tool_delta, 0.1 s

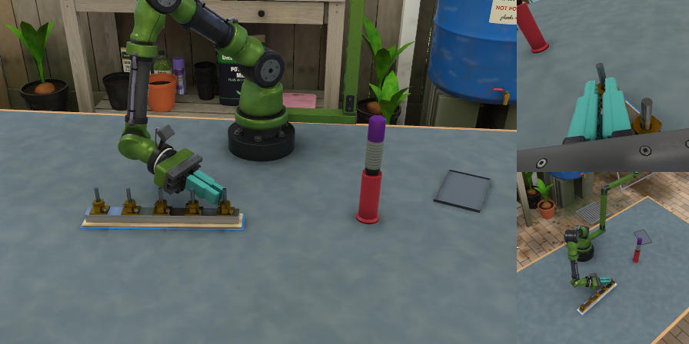R -91 608 975, 81 27 -52, -54 1 -84, 8. Camera 668, 0 50 87, 100 1 0

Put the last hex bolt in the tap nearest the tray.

R498500501500500500492
